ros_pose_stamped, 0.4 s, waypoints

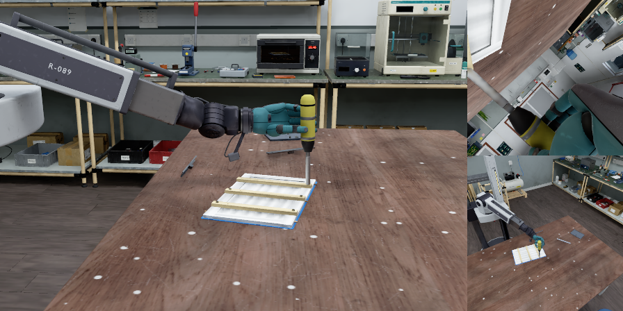R 743 245 911, 85 -53 4, 53 84 -7, 27, tips 14 23 122, 20 65 123, 3 64 123, -13 64 120, -28 61 108. Base. Camera 666 -953 1165, -8 96 -26, 100 8 0
pose: {position: {x: 0.7428, y: 0.2449, z: 0.9110}, orientation: {x: 0.168, y: 0.670, z: -0.226, w: 0.687}}
gripper: {position: 0.0268}
thumb: {thumb_x: 0.0143, thumb_y: 0.0229, thumb_z: 0.1218}
index: {index_x: 0.0203, index_y: 0.0652, index_z: 0.1229}
middle: {middle_x: 0.0034, middle_y: 0.0641, middle_z: 0.1227}
ring: {ring_x: -0.0129, ring_y: 0.0640, ring_z: 0.1200}
little: {little_x: -0.0279, little_y: 0.0612, little_z: 0.1080}
base: {forward: 0.0000, left: 0.0000, turn_left: 0.000}

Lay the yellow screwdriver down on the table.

pose: {position: {x: 0.7555, y: 0.2361, z: 0.9140}, orientation: {x: 0.178, y: 0.707, z: -0.216, w: 0.650}}
gripper: {position: 0.0117}
thumb: {thumb_x: 0.0175, thumb_y: 0.0512, thumb_z: 0.1119}
index: {index_x: 0.0203, index_y: 0.0527, index_z: 0.1199}
middle: {middle_x: 0.0044, middle_y: 0.0515, middle_z: 0.1177}
ring: {ring_x: -0.0124, ring_y: 0.0588, ring_z: 0.1188}
little: {little_x: -0.0279, little_y: 0.0609, little_z: 0.1079}
base: {forward: 0.0000, left: -0.0001, turn_left: 0.000}
